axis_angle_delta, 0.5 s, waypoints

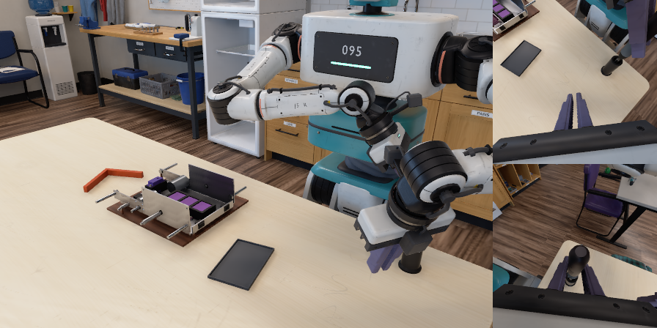R 227 248 166, -18 62 -76, 96 28 0, 30. L 424 235 127, -32 -30 -90, -82 56 11, 9. Base. Camera 990 442 577, -67 -61 -42, -67 74 -1

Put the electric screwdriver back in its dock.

right position: 0.0 0.0 -2.6; rotation: -0.48 0.10 -0.87 0.1; gripper: 0.0
left position: 0.1 -0.1 0.0; gripper: 1.0
base: 0.0 0.0 0.0
